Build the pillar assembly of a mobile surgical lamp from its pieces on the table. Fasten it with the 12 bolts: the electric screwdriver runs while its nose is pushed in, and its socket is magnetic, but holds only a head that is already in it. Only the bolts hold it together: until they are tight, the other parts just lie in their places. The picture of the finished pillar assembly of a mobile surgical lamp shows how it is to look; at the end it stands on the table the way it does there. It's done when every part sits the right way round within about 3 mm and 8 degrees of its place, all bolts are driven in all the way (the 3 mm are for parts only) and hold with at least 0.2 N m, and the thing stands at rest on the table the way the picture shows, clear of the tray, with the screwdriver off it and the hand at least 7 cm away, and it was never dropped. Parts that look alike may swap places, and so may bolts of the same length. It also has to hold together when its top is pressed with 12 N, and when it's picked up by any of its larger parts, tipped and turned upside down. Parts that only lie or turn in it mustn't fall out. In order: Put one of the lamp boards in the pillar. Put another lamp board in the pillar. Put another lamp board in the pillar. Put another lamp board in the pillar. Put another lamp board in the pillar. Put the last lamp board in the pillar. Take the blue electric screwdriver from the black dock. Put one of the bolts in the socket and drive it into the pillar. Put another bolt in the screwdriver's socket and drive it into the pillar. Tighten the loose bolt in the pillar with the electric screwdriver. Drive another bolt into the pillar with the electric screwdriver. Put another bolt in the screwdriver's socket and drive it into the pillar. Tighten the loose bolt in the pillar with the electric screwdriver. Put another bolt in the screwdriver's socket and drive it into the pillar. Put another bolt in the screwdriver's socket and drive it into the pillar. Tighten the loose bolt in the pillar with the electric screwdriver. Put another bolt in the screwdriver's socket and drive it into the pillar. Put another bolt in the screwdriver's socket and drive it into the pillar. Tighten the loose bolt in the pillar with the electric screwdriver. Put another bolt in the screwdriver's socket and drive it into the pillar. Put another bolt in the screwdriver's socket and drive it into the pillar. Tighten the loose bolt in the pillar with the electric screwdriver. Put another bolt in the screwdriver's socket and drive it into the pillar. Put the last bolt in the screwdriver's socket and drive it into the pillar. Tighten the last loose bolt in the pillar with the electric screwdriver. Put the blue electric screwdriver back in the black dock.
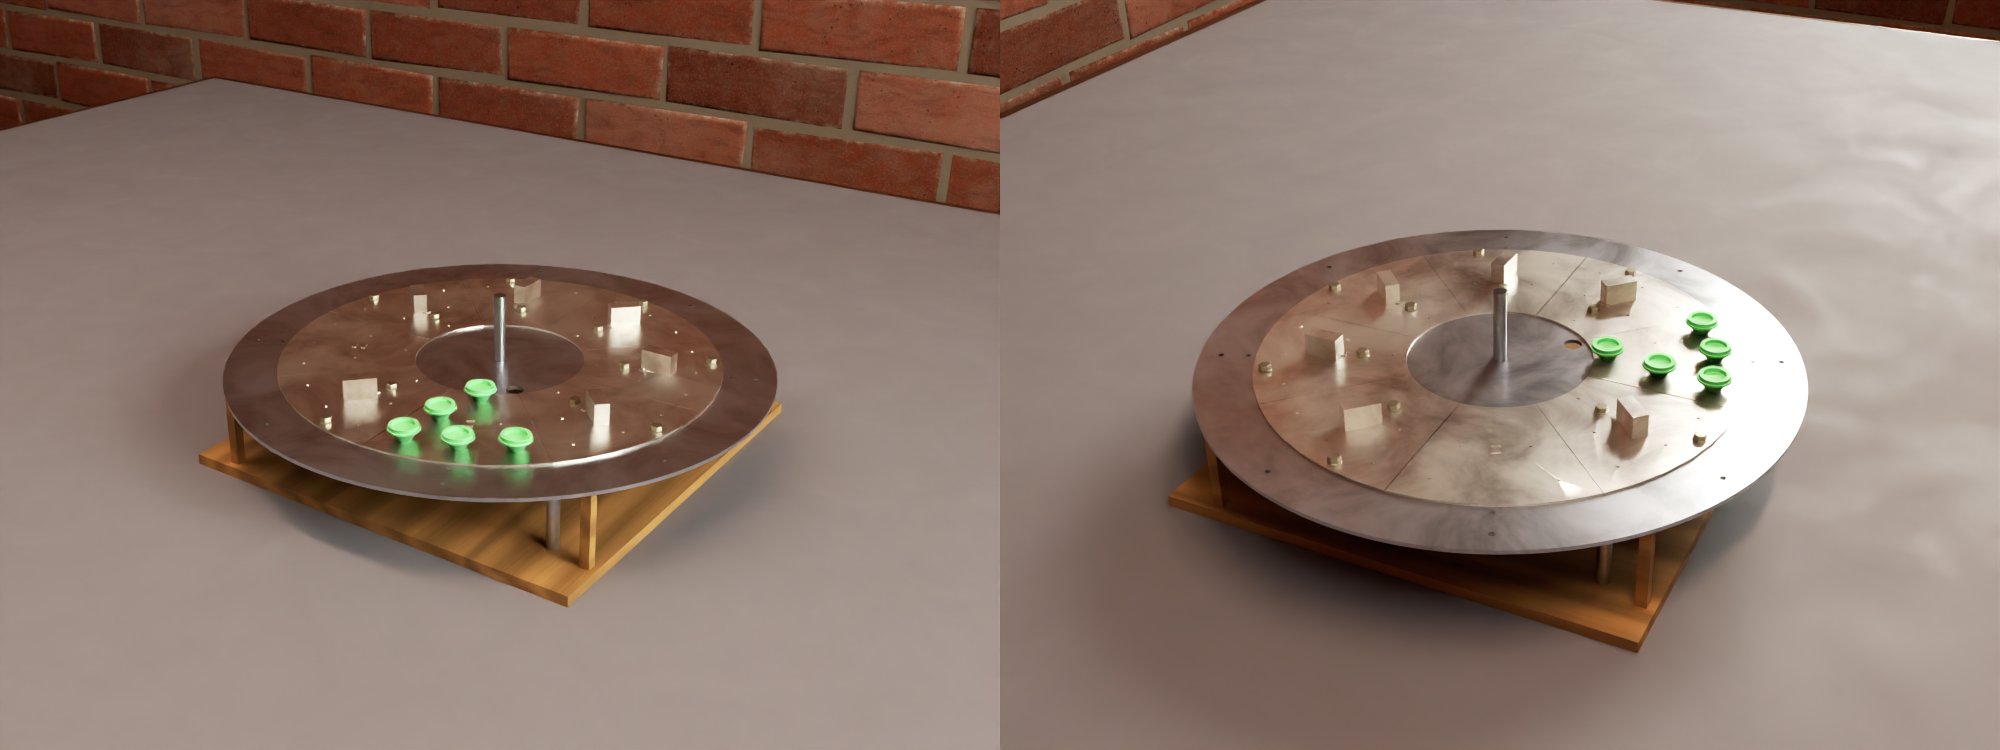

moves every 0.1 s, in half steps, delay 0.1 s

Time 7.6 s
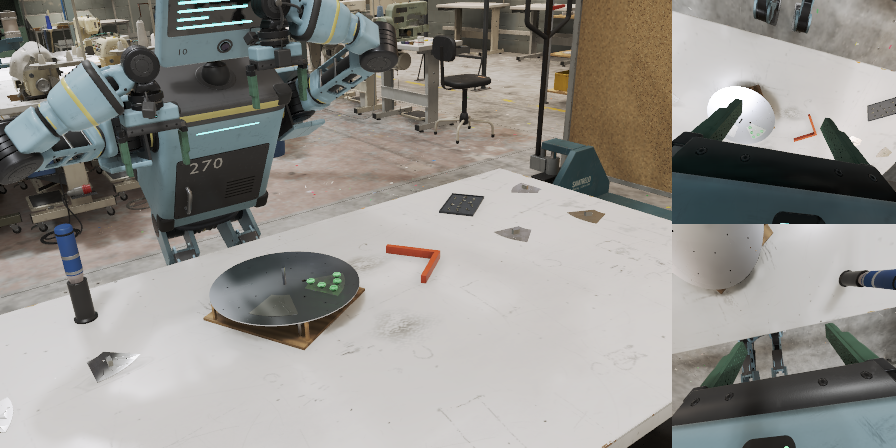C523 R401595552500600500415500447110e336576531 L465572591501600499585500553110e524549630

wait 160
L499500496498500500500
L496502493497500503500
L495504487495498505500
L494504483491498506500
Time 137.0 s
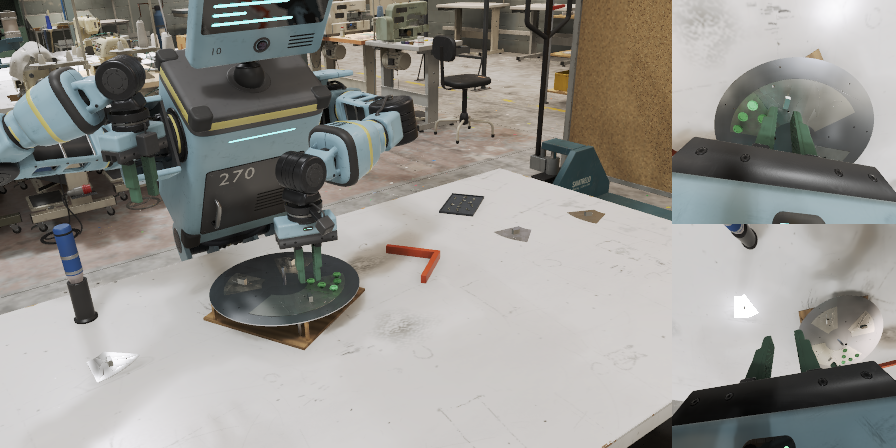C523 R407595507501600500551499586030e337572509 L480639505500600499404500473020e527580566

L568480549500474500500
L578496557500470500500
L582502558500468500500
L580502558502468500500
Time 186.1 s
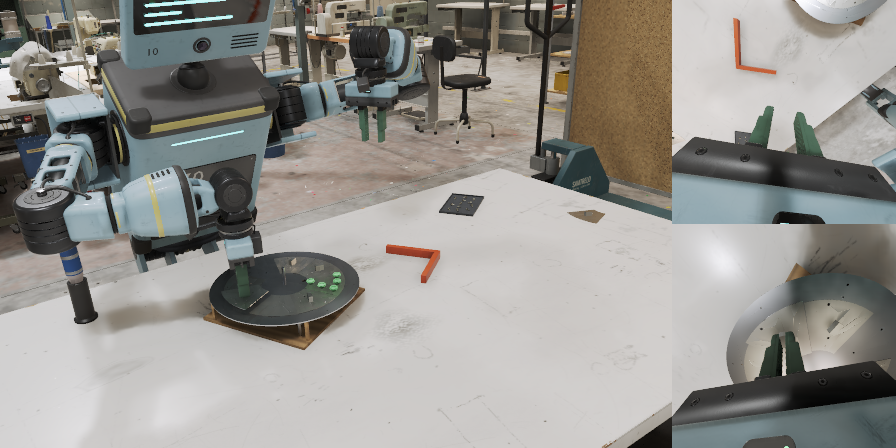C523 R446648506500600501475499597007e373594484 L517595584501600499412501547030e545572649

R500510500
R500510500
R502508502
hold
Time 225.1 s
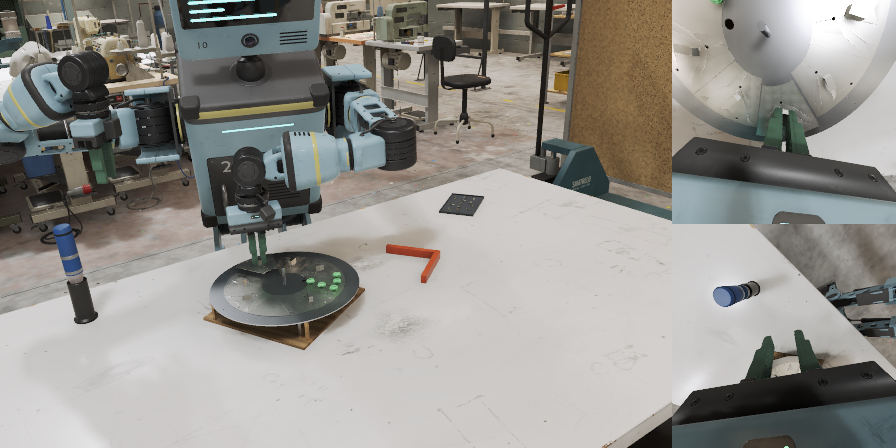C523 R377596540500600500509500600030e313576564 L450648540500600500403499475007e526590556

L502512500
L500510498
L500506498
L502504498
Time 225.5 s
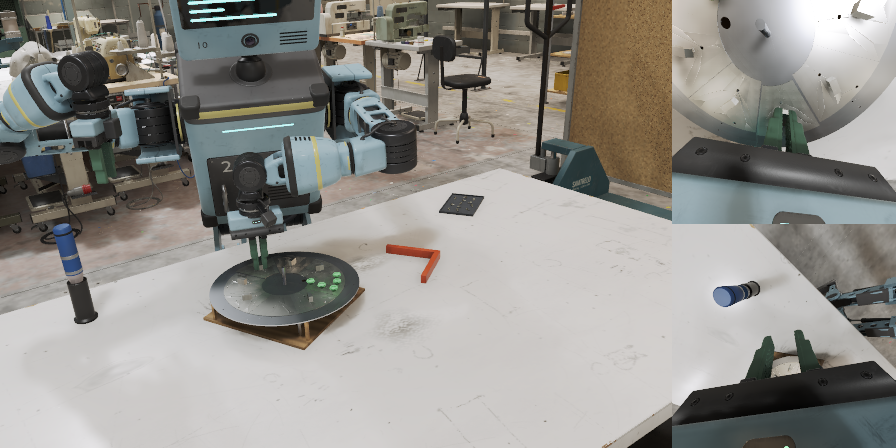C523 R377595540500600500509500600030e313576564 L451651539500600500403500475007e526591556

L503502497
L503502495
L503502495
hold
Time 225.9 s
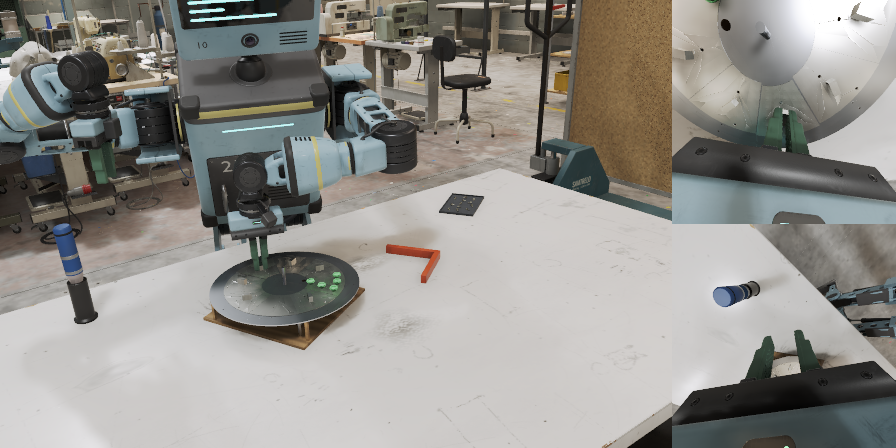C523 R377596540500600500509500600030e313576564 L451651539500600499403499475007e526591556

L502502498
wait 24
L502502500
hold
hold
hold
hold
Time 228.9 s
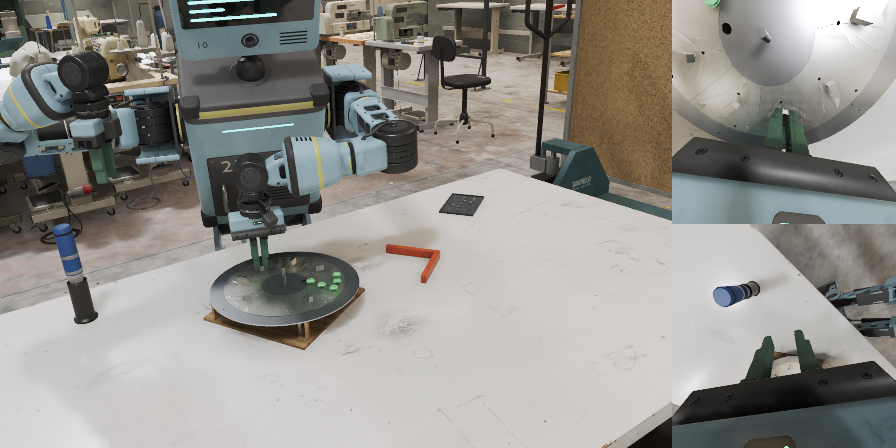C523 R377595540500600500509500600030e313576564 L451651538500600499403499475007e527591556

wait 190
R500500500500500500504 L500502500500500500514
R498500498498490498500
R493502495494478499510
R484504493489462498500 L500494500
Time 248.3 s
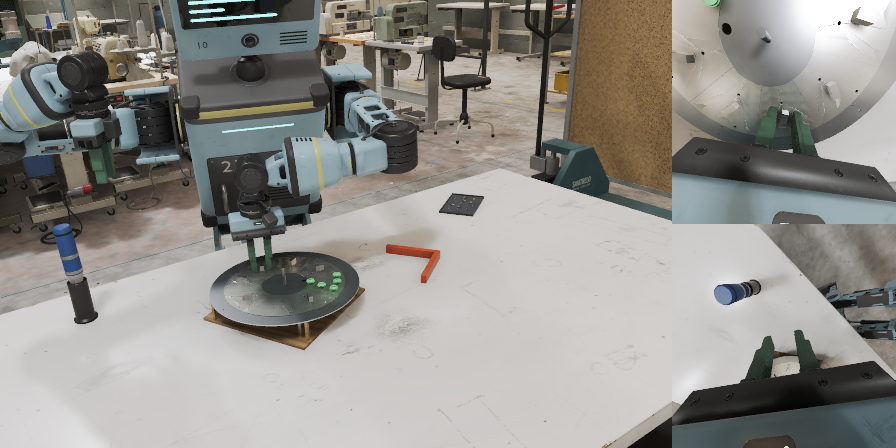C523 R377596539500600499504501600030e313576564 L451651538500600499403499475021e527591556

R479506490487448499516 L502484500
R477508489484442500500 L502466502
R477508489482440502509 L502448502
R477506491482440504500 L511436504
